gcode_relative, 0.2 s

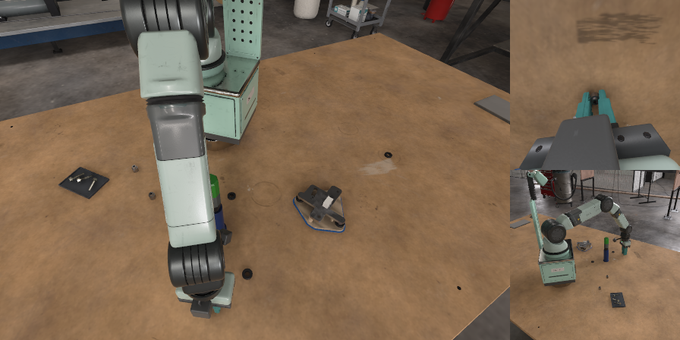R 529 205 15, 2 0 -100, 16 -99 0, 15. Camera 656 319 605, -65 -16 -75, -27 96 3

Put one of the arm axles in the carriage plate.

G91 G1 X-1.5 Y1.2 Z4.2 A0.0 B0.0 C0.0 S0.2
